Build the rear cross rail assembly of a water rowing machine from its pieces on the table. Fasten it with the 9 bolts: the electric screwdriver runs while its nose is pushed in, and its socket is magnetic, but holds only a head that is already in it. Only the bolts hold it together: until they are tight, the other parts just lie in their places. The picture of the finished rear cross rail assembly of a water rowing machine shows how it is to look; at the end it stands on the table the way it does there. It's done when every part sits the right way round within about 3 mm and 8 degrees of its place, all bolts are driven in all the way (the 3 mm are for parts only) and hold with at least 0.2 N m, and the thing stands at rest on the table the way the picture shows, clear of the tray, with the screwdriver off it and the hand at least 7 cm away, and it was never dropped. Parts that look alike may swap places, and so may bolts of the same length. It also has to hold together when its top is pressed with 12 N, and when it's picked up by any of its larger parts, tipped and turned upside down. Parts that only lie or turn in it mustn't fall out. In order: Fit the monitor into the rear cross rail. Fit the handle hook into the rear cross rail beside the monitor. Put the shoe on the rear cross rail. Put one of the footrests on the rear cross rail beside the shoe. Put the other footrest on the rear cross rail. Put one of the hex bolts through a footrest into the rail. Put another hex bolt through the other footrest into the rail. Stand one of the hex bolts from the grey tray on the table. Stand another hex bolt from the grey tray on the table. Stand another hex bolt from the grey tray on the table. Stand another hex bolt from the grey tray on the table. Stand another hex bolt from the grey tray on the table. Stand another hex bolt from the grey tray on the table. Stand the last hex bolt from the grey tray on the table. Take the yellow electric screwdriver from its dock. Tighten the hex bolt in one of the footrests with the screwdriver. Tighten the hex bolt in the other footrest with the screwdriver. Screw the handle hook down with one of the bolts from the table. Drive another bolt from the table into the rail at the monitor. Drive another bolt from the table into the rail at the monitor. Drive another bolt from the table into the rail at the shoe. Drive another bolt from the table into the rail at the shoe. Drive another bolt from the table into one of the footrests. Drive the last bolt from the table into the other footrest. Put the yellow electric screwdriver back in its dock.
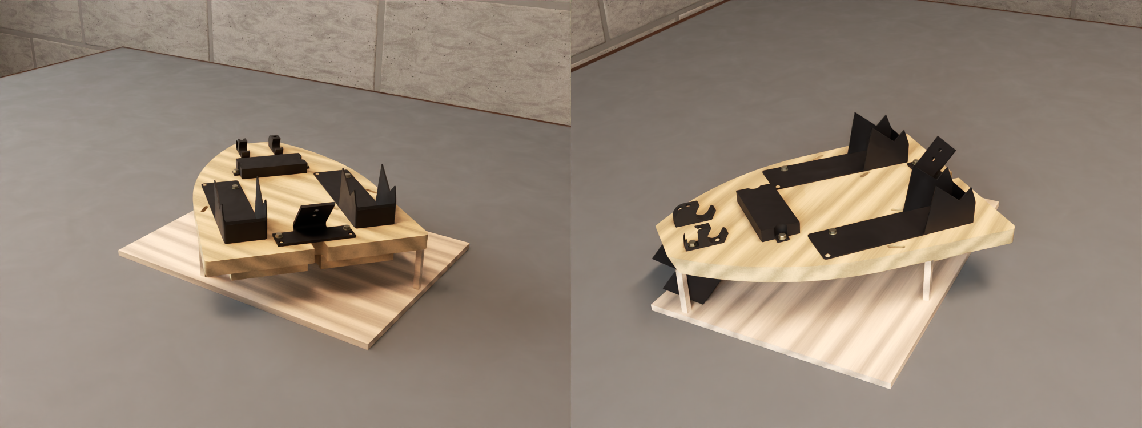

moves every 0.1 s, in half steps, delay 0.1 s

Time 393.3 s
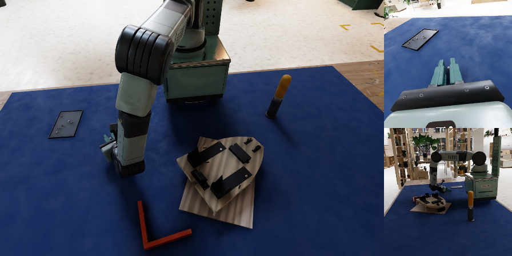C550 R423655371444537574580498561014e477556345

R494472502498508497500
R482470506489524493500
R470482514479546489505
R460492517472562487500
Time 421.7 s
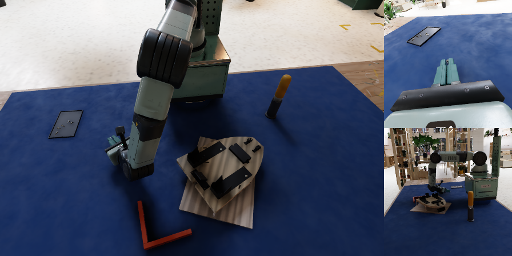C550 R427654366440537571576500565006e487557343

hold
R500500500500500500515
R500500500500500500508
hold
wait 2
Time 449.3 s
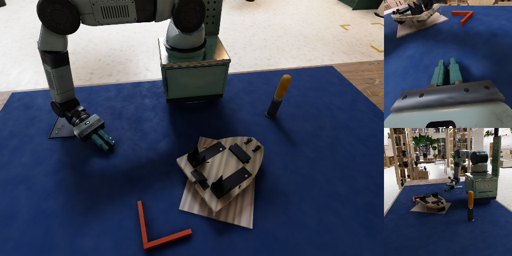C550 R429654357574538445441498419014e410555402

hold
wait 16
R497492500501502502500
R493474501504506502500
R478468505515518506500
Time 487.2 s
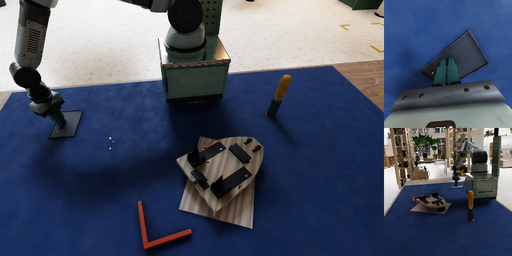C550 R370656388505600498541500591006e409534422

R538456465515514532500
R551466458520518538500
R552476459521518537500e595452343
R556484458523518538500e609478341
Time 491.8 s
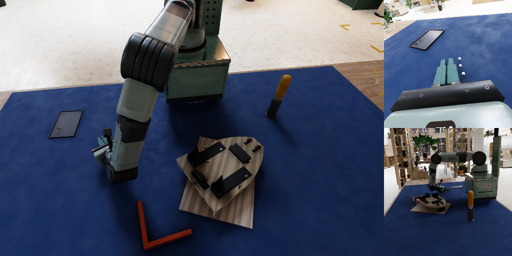C550 R417654366443535574580501560006e479560344

hold
hold
R500500500
hold
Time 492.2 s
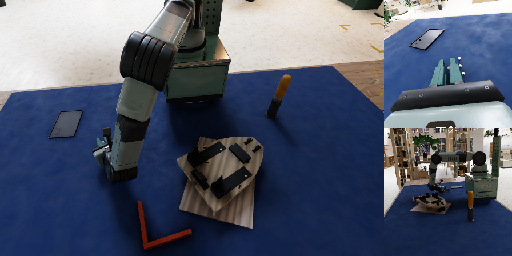C550 R417654366443536574580501560014e478559344

hold
hold
hold
hold
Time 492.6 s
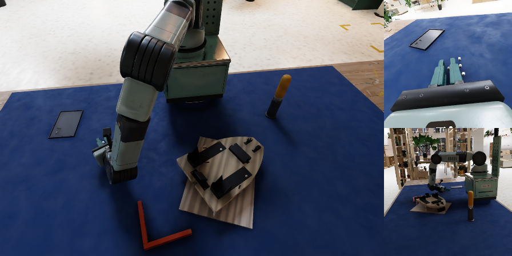C550 R417654366443536574580501560014e478559344

hold
hold
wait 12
R497488500
R494472499498498497500
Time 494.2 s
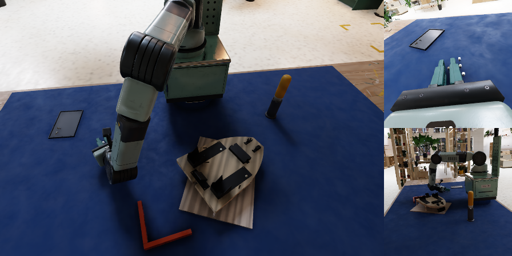C550 R417653366443536574580501560014e478559344

R473470501491488482500
R447482504483478462500
R432492508478474449500
R428498509474472444500
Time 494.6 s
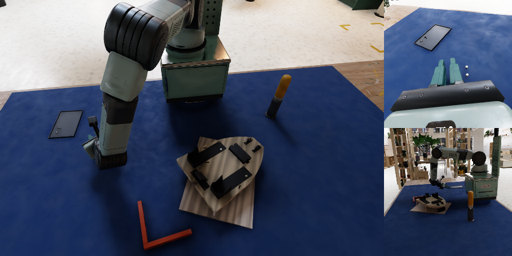C550 R408649367445556562570490571014e470542349

R427502511471472444500
R433504515469474445505
R431504519468476446500
R430504522466474448500e369458634
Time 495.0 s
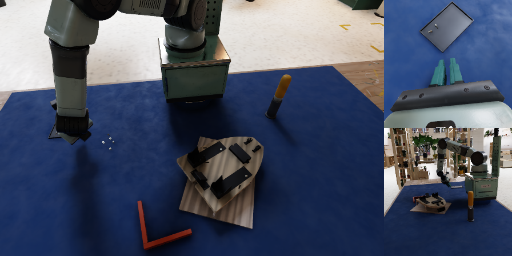C550 R391650370468588534546483587019e443526369

R427502527466472450497e377478645
R422500533464470454500e383498661
R426502538469468461500
R429502543473468465500
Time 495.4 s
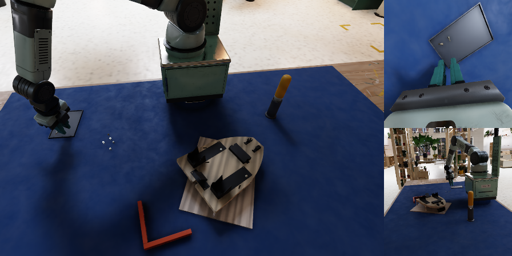C550 R378650376490599511524491597016e419525400

R443506540479472473500
R461512528486480483500
R481512515494490489500
hold
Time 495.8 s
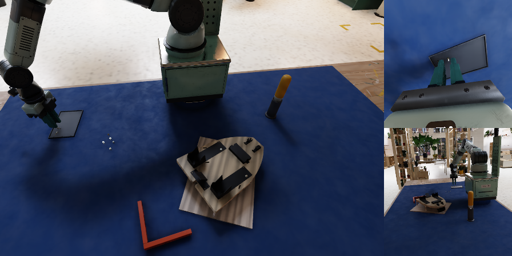C550 R368652383505600500508499600016e409534419

hold
R500500500
hold
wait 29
R500500500500500500495
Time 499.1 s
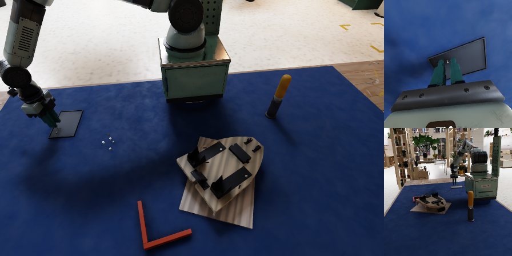C550 R368652383505600501508499600016e409535419

R502506499
R502512496497498500500
R502514496
R499516498
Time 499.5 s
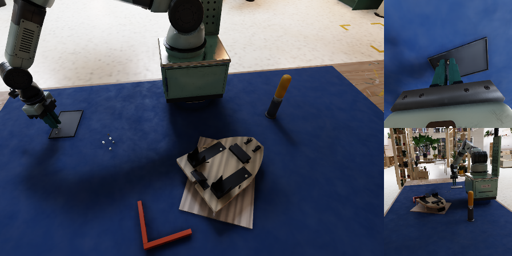C550 R369654382505600499508500600011e409536419

R500518500
R500516500
R500512500
R500510500500500500489
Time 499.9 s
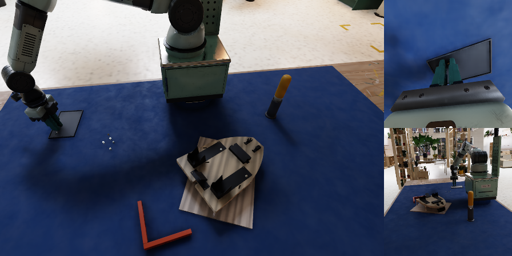C550 R369657382505600499508500600011e408539419

hold
hold
hold
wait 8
R508498501
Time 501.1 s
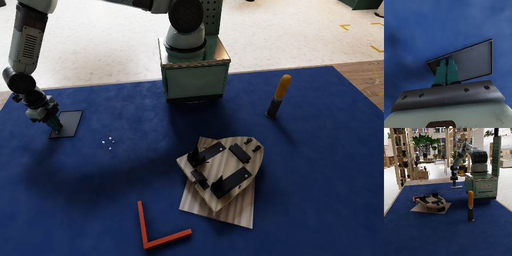C550 R369658382505600499508500600006e408539419

R517498502
R514500502
R506502501500500500514
R501500502500500500505
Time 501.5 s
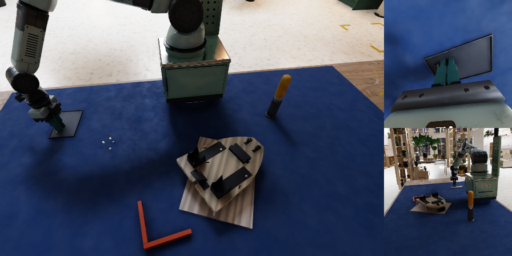C550 R371658383505600499508500600006e408538419

R500500500
hold
hold
hold
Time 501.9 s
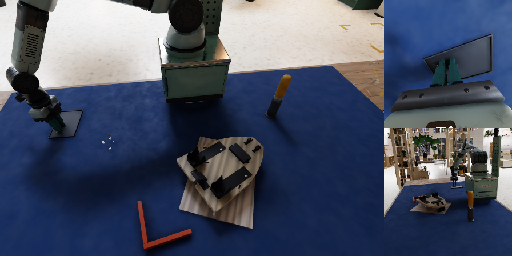C550 R371658383505600499508500600011e409538419

hold
hold
hold
hold
hold
Re502498493
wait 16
R491500502
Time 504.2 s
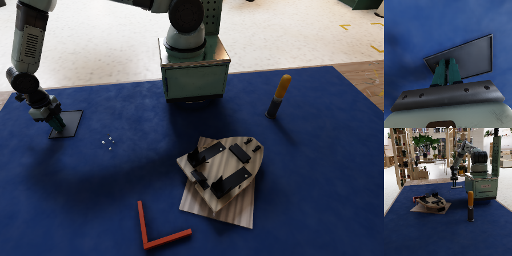C550 R371658383505600499508500600011e409537418

R484498502
R487500503
R494502499500500500489
hold
